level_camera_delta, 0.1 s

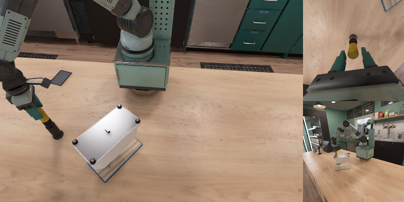R -428 561 400, 0 100 0, 39 0 -92, 48. Camera 756, 1 78 63, 100 -1 0

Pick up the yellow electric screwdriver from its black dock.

R500530499
